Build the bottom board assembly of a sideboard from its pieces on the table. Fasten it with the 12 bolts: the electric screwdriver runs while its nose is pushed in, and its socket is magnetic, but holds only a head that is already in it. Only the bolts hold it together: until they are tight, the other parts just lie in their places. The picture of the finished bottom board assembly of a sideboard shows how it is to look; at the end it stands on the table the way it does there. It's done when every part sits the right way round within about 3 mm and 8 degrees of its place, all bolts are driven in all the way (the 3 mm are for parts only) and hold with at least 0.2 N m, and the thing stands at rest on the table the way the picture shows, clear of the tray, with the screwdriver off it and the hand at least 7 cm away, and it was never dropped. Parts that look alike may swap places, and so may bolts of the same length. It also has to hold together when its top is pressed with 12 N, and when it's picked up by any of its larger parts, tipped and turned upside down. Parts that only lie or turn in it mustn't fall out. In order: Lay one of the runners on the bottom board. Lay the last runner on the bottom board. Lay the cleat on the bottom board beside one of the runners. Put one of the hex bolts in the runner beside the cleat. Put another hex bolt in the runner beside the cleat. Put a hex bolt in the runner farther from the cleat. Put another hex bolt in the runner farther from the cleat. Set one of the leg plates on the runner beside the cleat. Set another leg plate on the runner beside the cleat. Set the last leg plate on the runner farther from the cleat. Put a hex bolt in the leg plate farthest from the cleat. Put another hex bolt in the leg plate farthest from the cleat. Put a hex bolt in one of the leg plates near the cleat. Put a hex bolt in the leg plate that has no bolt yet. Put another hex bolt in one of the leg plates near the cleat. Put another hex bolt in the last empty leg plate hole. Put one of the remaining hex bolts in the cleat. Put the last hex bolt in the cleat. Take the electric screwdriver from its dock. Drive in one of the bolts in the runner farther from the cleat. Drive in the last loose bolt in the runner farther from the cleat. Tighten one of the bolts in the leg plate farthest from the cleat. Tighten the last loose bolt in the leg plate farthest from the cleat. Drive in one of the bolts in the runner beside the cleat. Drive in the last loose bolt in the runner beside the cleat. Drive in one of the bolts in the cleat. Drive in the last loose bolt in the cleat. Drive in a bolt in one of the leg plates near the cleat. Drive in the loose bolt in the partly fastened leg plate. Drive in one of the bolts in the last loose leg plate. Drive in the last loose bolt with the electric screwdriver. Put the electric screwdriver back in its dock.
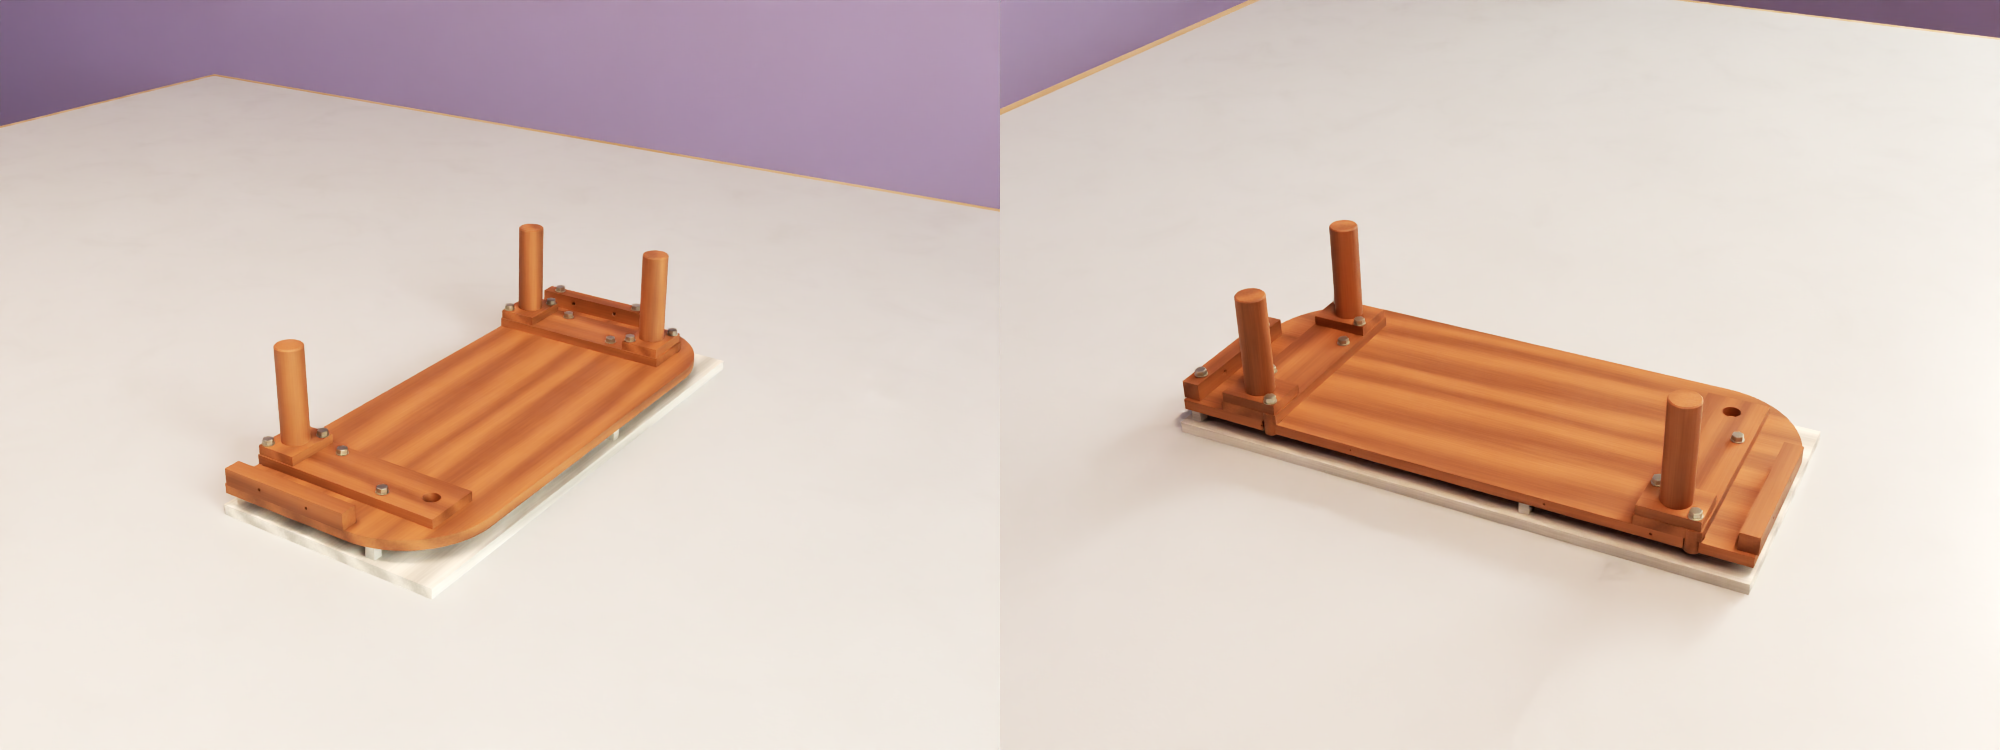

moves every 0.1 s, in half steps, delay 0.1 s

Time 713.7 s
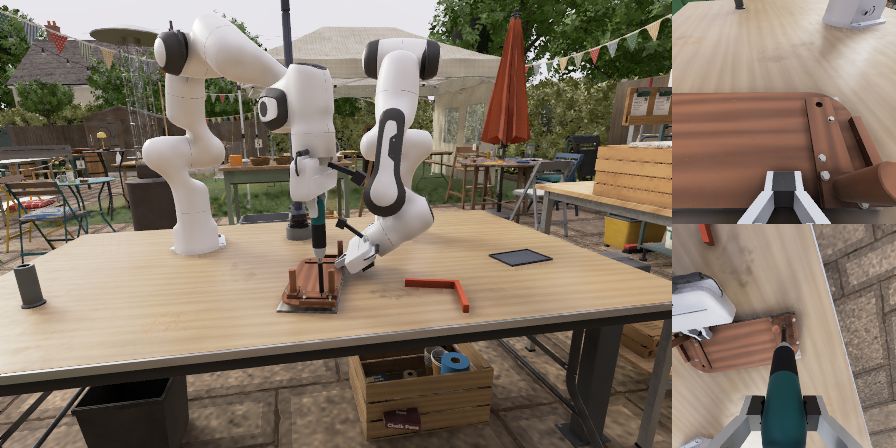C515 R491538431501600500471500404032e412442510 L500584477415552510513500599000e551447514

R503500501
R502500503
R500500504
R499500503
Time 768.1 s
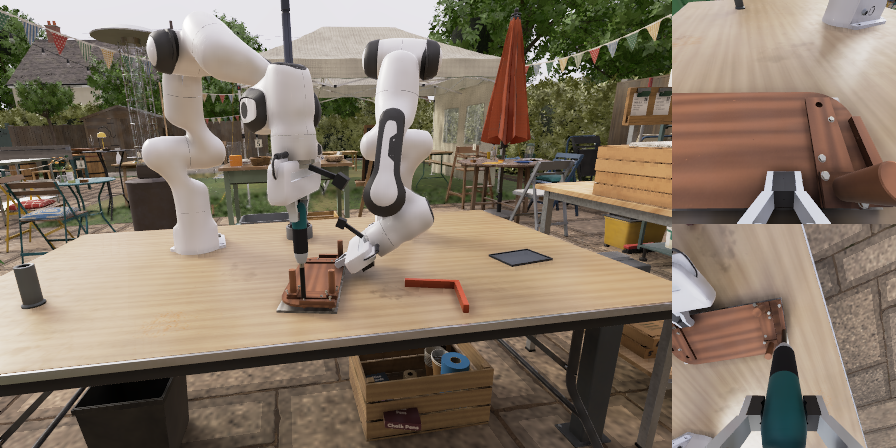C515 R481538425501600500471500404032e408442509 L500584477415552510513500599000e551447514

hold
hold
R500510500
hold
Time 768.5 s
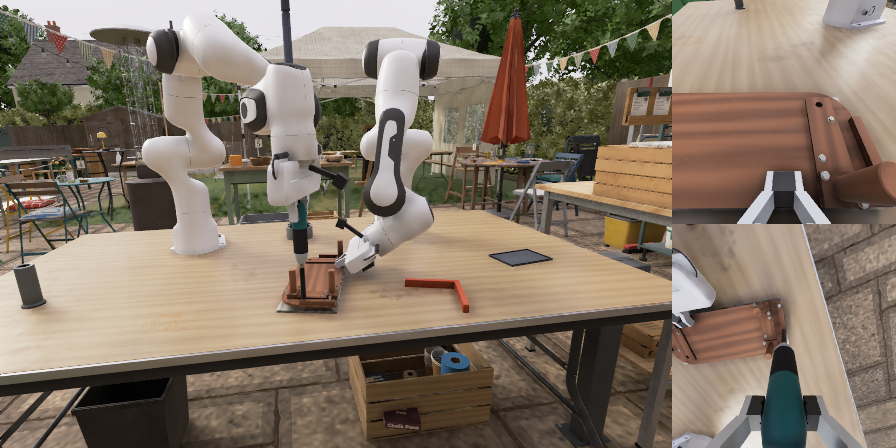C515 R481538425501600500471500404032e408442509 L500584477415552510513500599000e551447514

hold
R498508501
hold
hold
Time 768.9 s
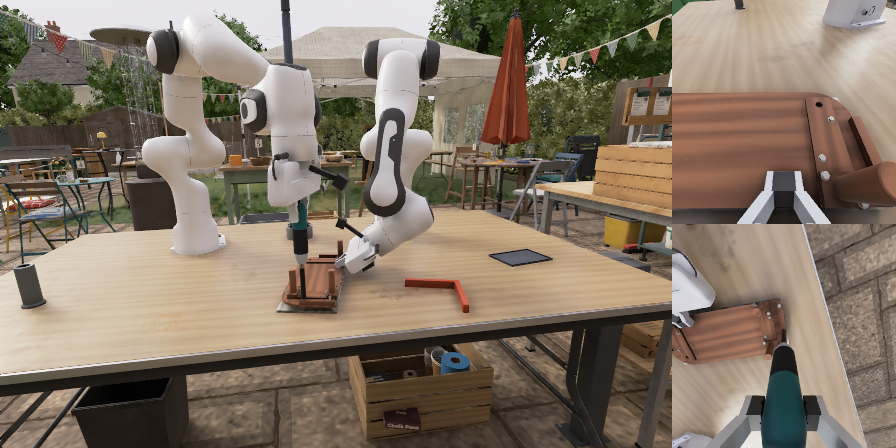C515 R481539425501600500471500404032e408442508 L500584477415552510513500599000e551447514

hold
hold
hold
hold
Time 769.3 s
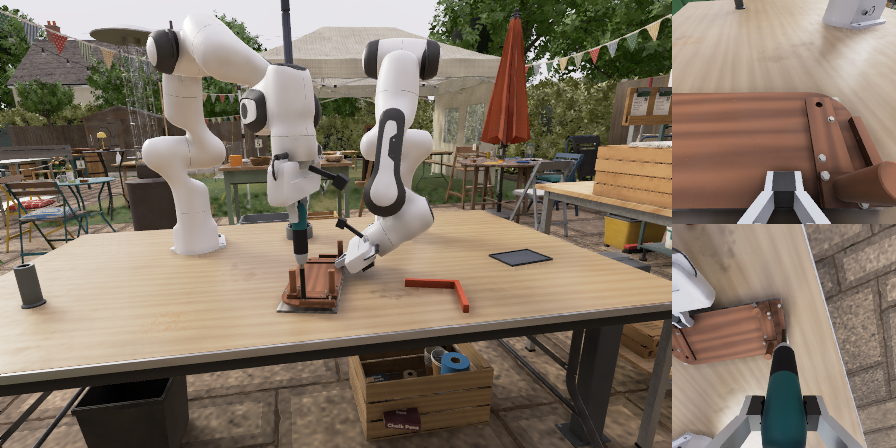C515 R481539425501600500471500404032e408442508 L500584477415552510513500599000e551447514

hold
hold
hold
hold
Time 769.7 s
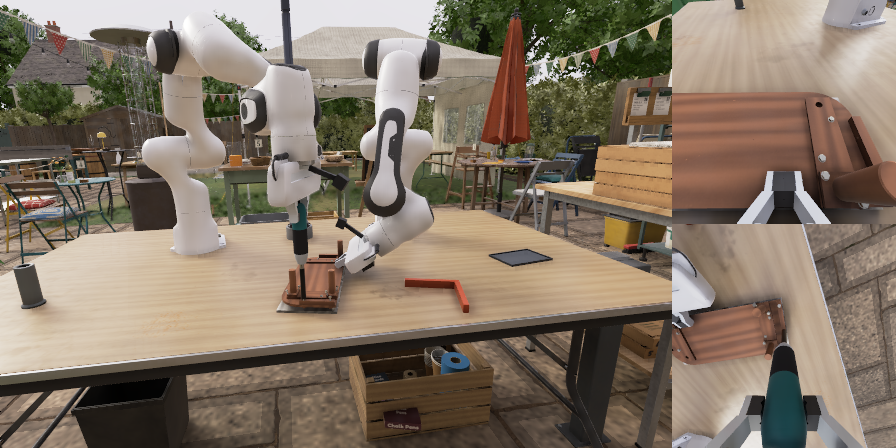C515 R481539425501600500471500404032e408442508 L500584477415552510513500599000e551447514

R498508501
hold
hold
R500508500
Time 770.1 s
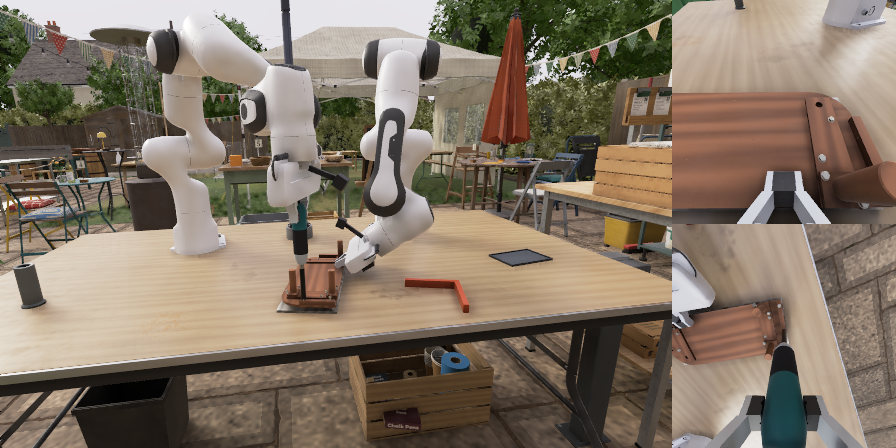C515 R481539425501600500471500404032e408442509 L500584477415552510513500599000e551447514

hold
R500510500
hold
hold
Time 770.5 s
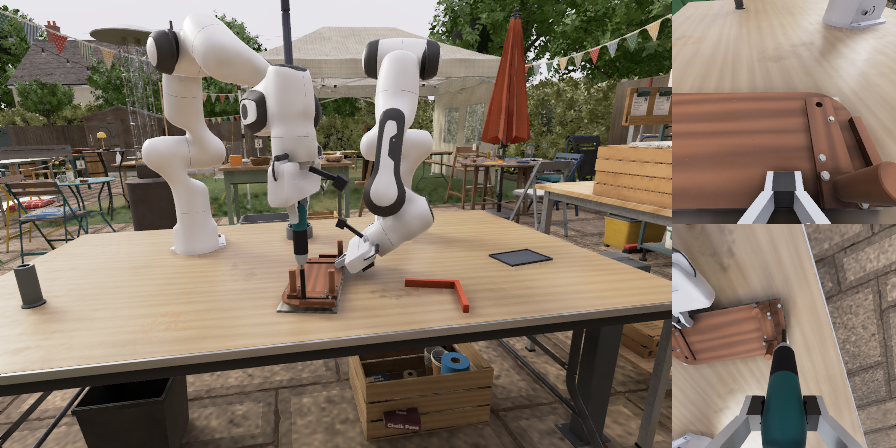C515 R481539425501600500471500404032e408442508 L500584477415552510513500599000e551447514

hold
hold
R498510501
hold
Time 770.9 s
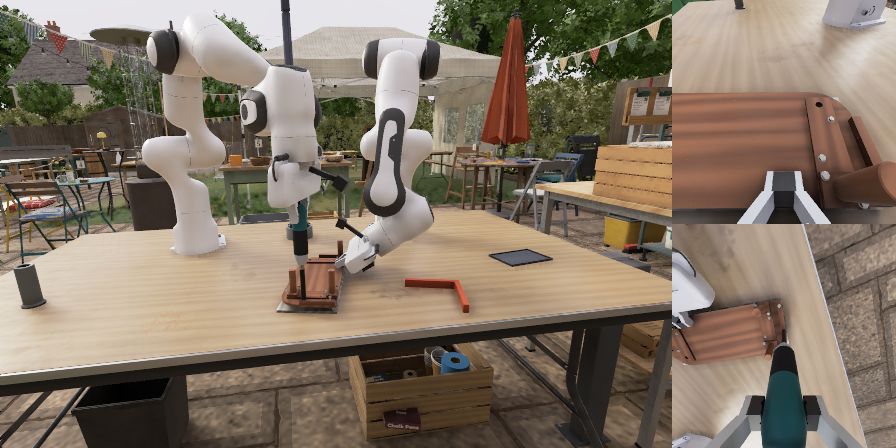C515 R481539425501600500471500404032e408442508 L500584477415552510513500599000e551447514

hold
hold
hold
R500508500
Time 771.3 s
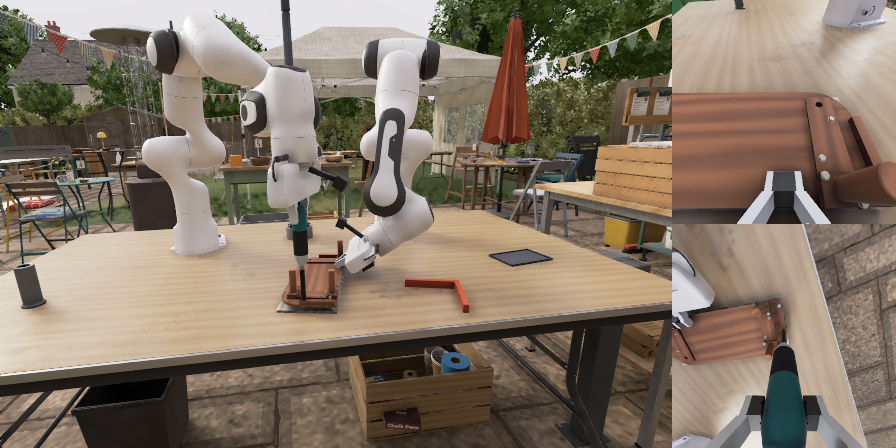C515 R481540425501600500471500404032e408442508 L500584477415552510513500599000e551447514

hold
hold
hold
hold
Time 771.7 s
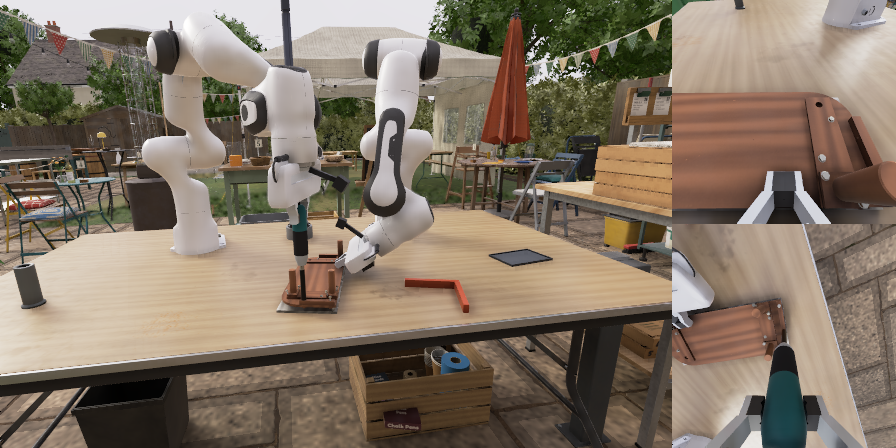C515 R481540425501600500471500404032e408442508 L500584477415552510513500599000e551447514

hold
hold
hold
hold
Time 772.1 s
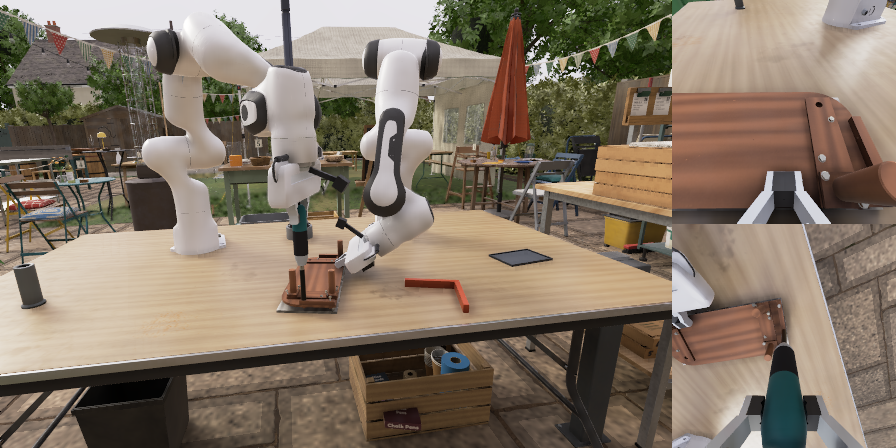C515 R481540425501600500471500404032e408442508 L500584477415552510513500599000e551447514

hold
hold
hold
hold
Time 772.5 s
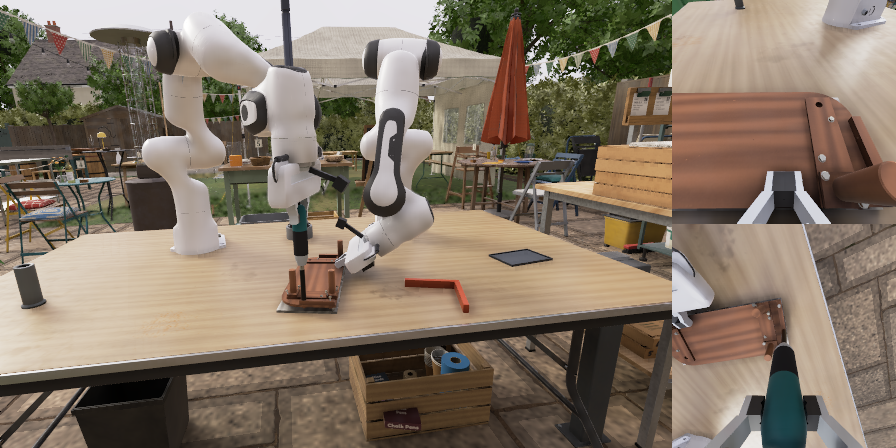C515 R481540425501600500471500404032e408442508 L500584477415552510513500599000e551447514

hold
hold
hold
hold
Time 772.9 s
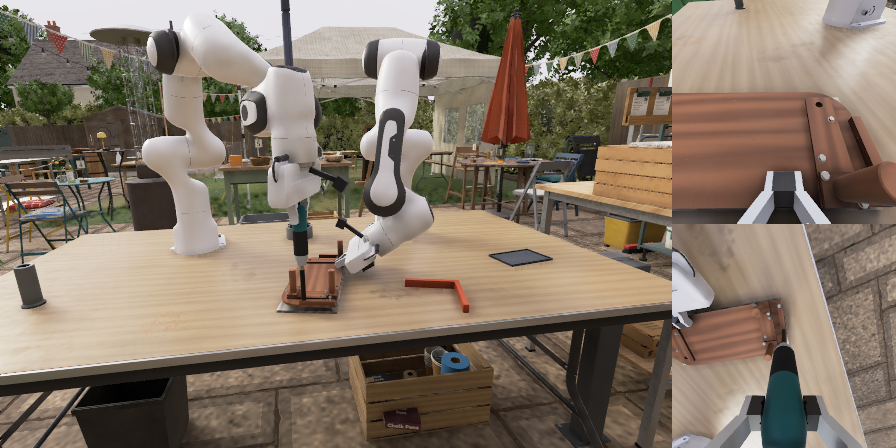C515 R481540425501600500471500404032e408442508 L500584477415552510513500599000e551447514

hold
hold
hold
hold
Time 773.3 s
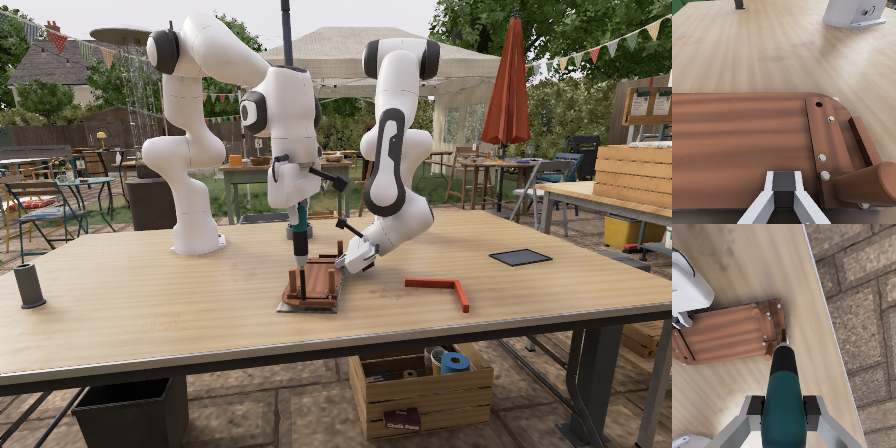C515 R481540425501600500471500404032e408442508 L500584477415552510513500599000e551447514

hold
hold
hold
hold
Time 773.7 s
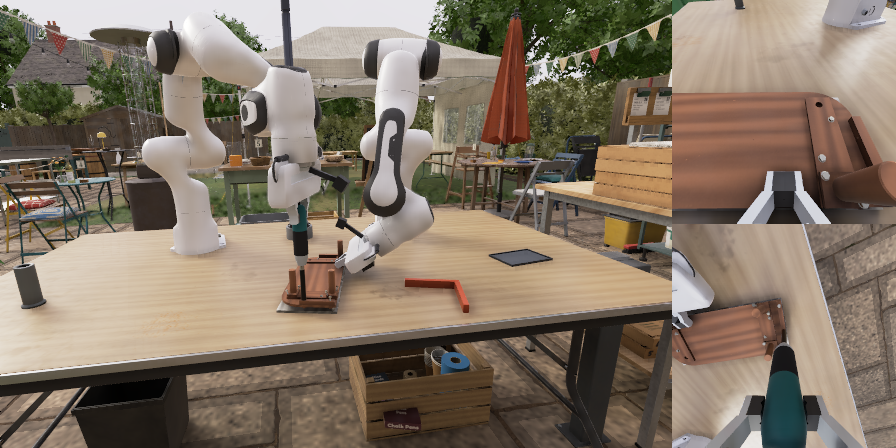C515 R481540425501600500471500404032e408442508 L500584477415552510513500599000e551447514

hold
hold
hold
hold
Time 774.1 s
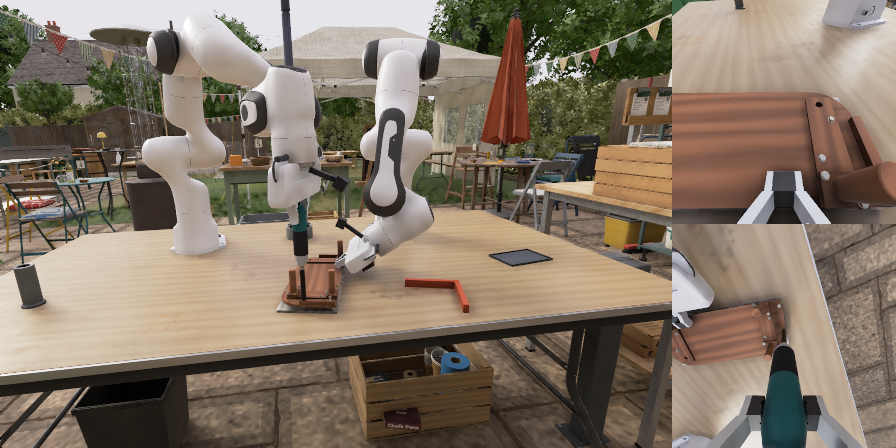C515 R481540425501600500471500404032e408442508 L500584477415552510513500599000e551447514

hold
hold
hold
hold
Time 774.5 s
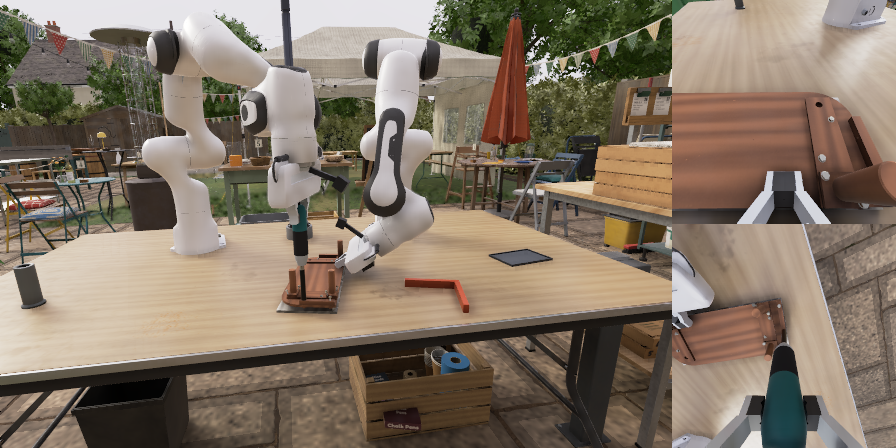C515 R481540425501600500471500404032e408442508 L500584477415552510513500599000e551447514

hold
hold
hold
hold
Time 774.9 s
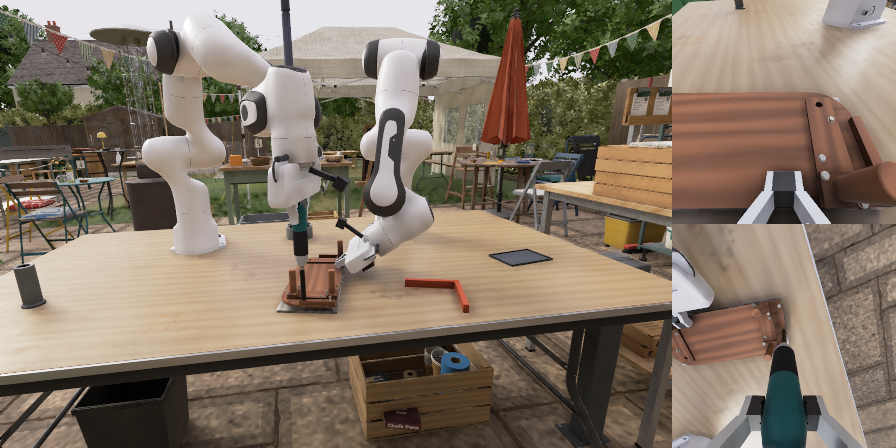C515 R481540425501600500471500404032e408442508 L500584477415552510513500599000e551447514

hold
hold
hold
hold
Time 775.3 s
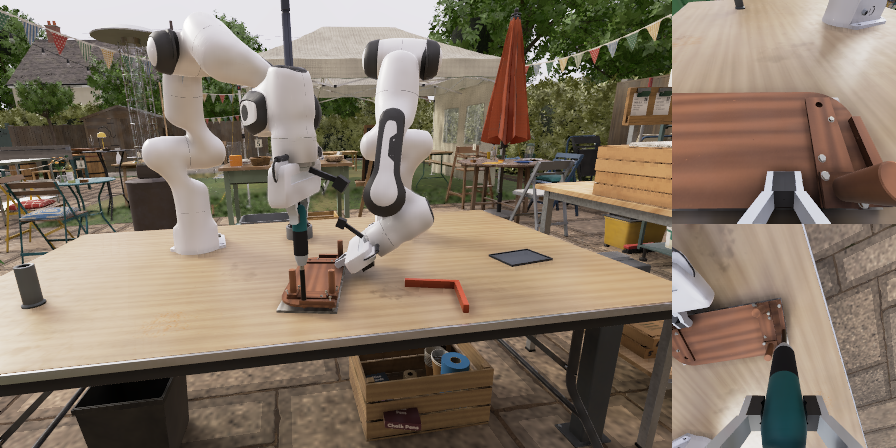C515 R481540425501600500471500404032e408442508 L500584477415552510513500599000e551447514

hold
hold
hold
hold
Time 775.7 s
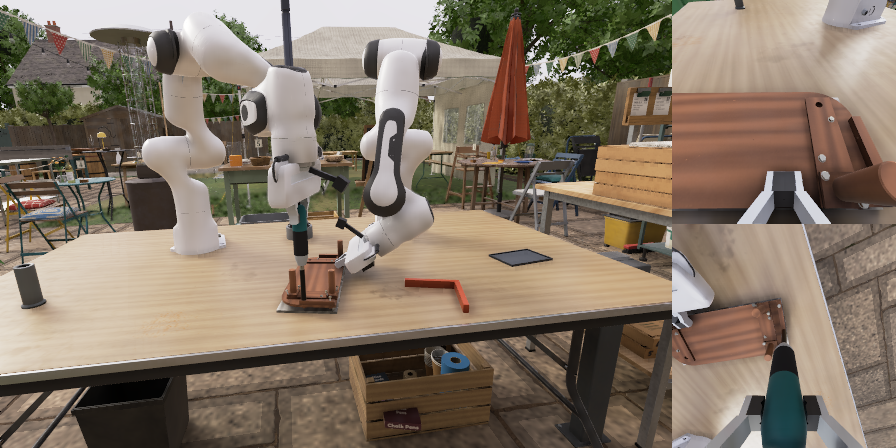C515 R481540425501600500471500404032e408442508 L500584477415552510513500599000e551447514

hold
hold
hold
R498506501
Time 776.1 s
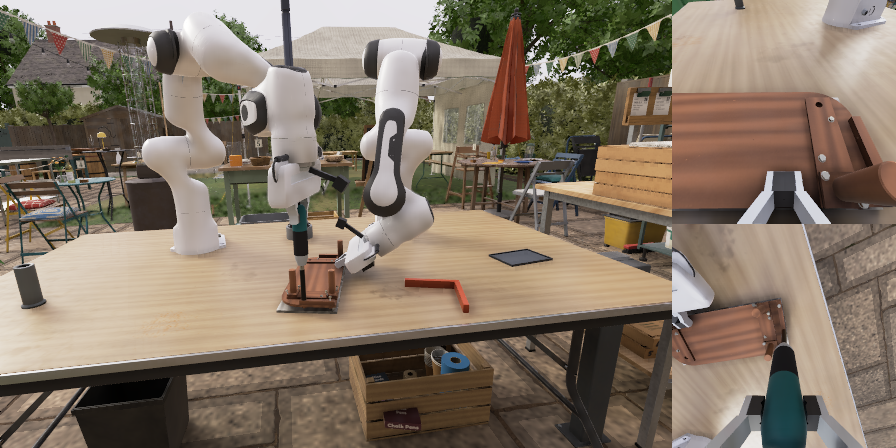C515 R481540425501600500471500404032e408442508 L500584477415552510513500599000e551447514

R497502499
R497494499
R500484500
R500470500500498500500
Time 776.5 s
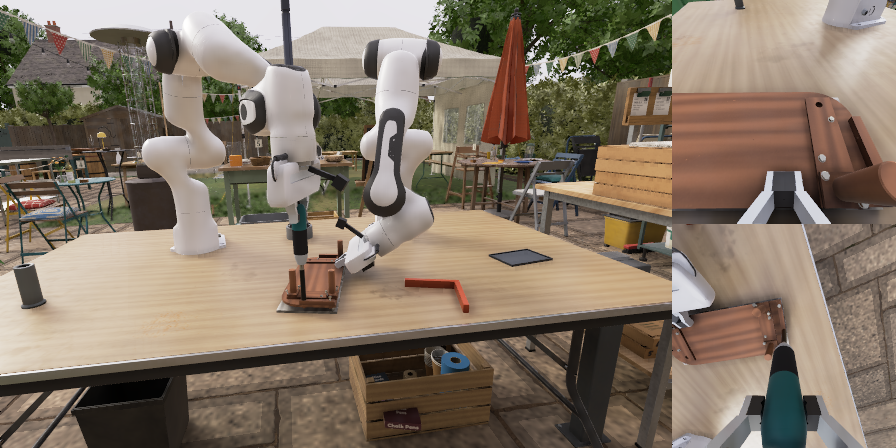C515 R481539425501600500471500404032e408442508 L500584477415552510513500599000e551447514

R502452499500494500500
R502448499500484500500
R500450500500476500500
R500450500500470500500
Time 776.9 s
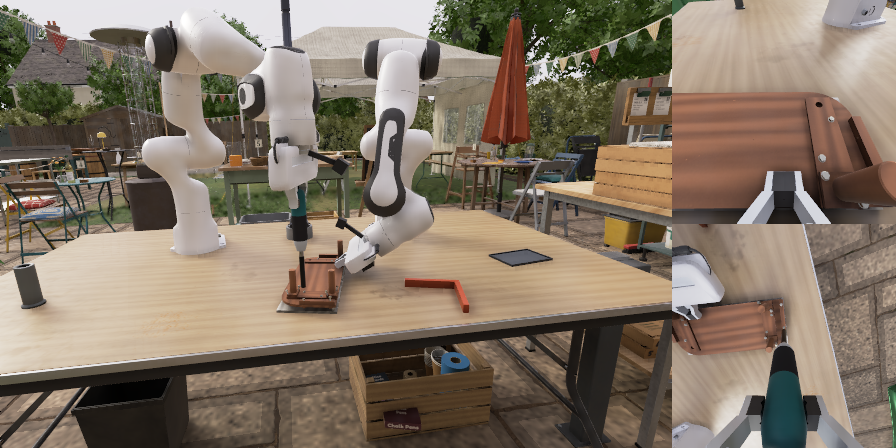C515 R481530425501600500479500402032e407440511 L500584477415552510513500599000e551447514

R500452500500466500500
R513462499500470500500
R529474495500478500500
R552492494501486502500e530520483
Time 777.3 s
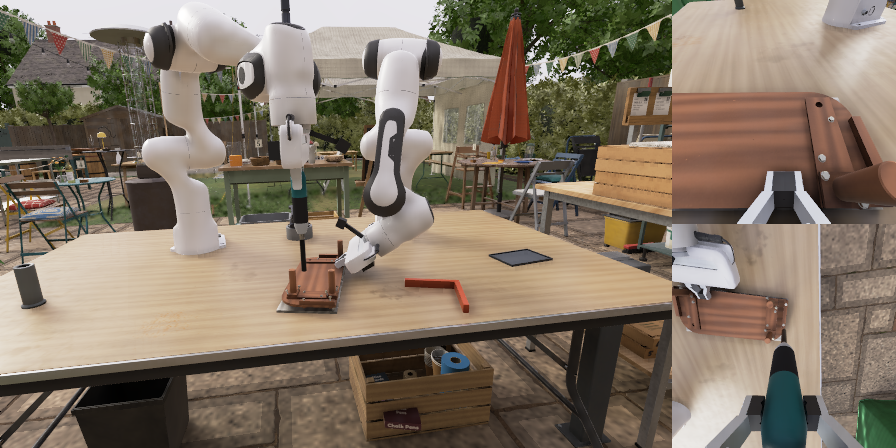C515 R483522425502600500501500400032e405438512 L500584477415552510513500599000e551447514

R565504493
R560510496
R538508495 L500512504
R519502496
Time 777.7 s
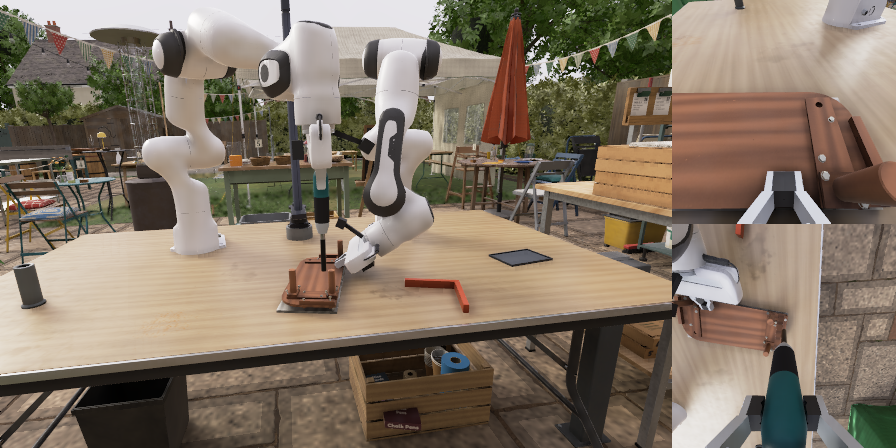C515 R494522424500600500505500400032e412444508 L500584477415552510513500599000e551447514

R506500499
hold
hold
R500498500
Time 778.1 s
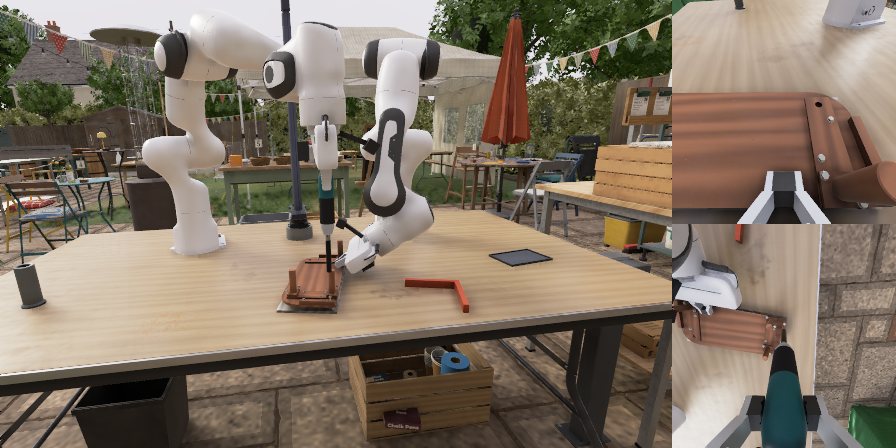C515 R496523424501600500506500400032e413445507 L500584478415552510513501599000e551447514

hold
hold
hold
hold
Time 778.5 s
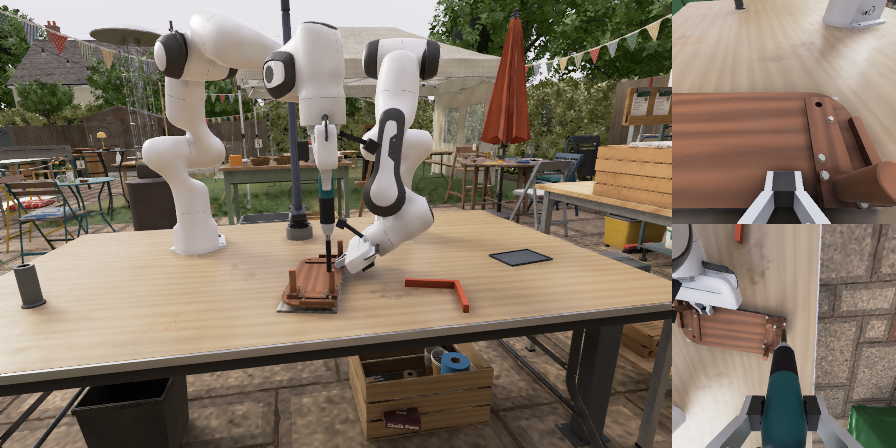C515 R496523424501600500505500400032e413445507 L500584478415552510513500599000e551447514

hold
hold
hold
hold
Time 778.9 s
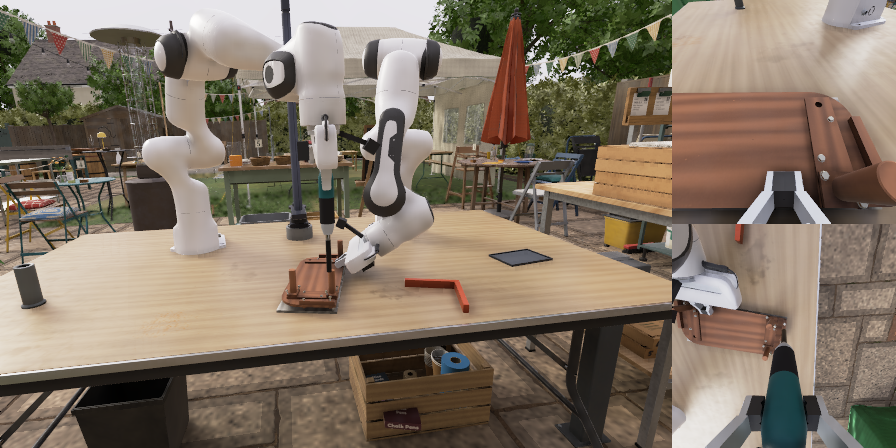C515 R496523424501600500505500400032e413445507 L500584478415552510513500599000e551447514

hold
hold
hold
hold
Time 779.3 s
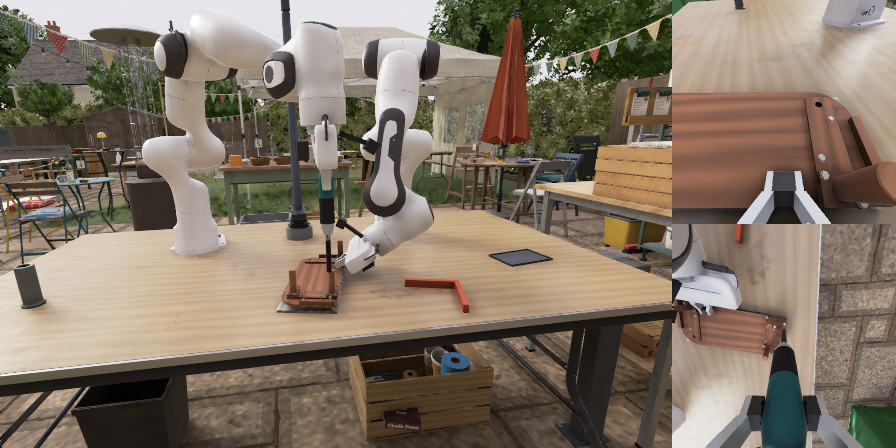C515 R496523424501600500505500400032e413445507 L500584478415552510513500599000e551447514

R500504500
R500514500
R502532499
R503544498
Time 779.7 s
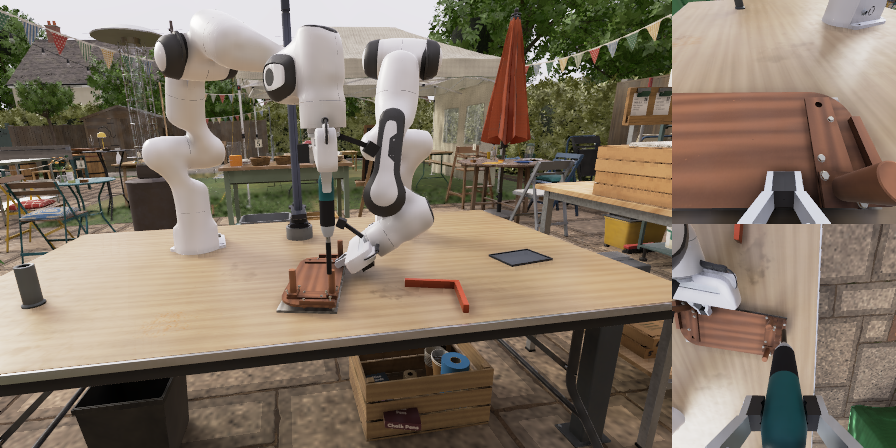C515 R496525423501600500505500400032e413445507 L500584478415552510513500599000e551447514

R502546499
R500538500
R498526501499500498500
R498518501
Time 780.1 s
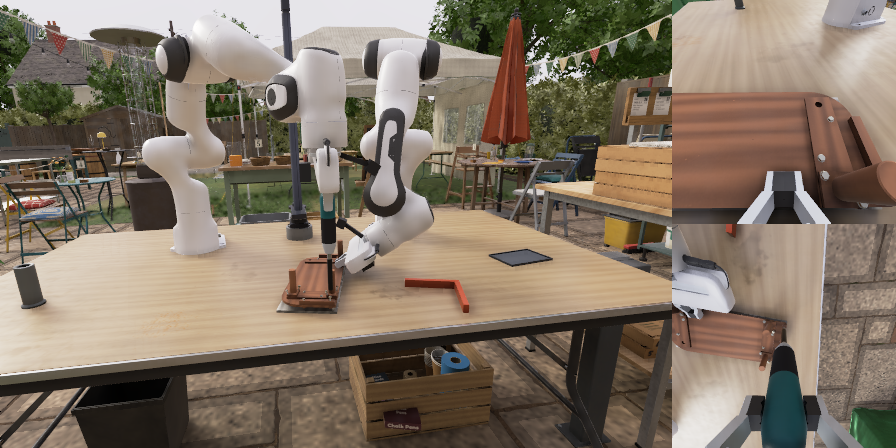C515 R496534423501600500505500400032e415447505 L500584478415552510513500599000e551447514

R497510499
R499506498
R499502498
R499502498
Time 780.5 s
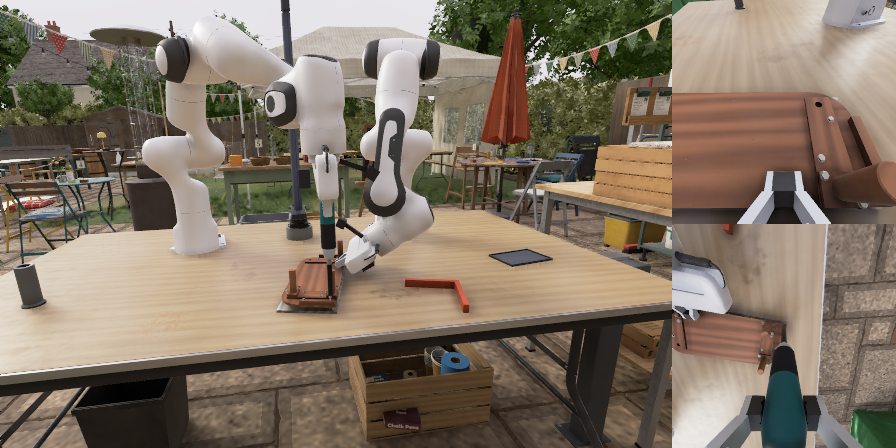C515 R496536423502600500505500400032e415447504 L500584478415552510513500599000e551447514

hold
R500500500
R501500502
R502500503
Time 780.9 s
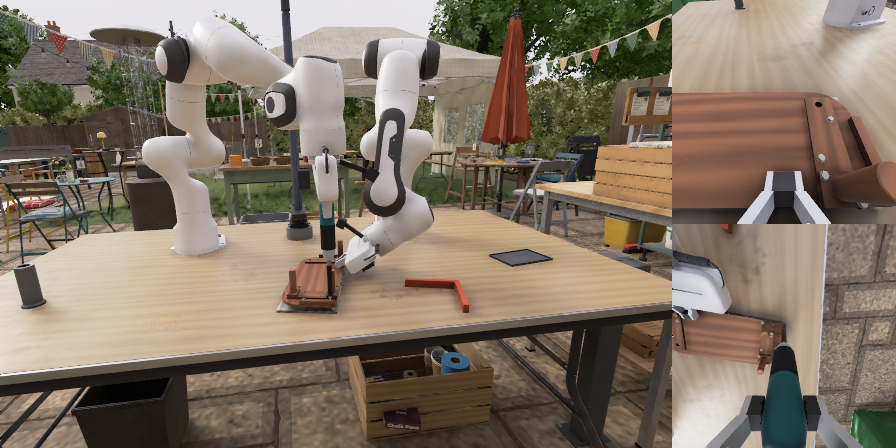C515 R496536423502600500505500400032e415448504 L500584478415552510513500599000e551447514

R499500503
hold
R497498499
hold
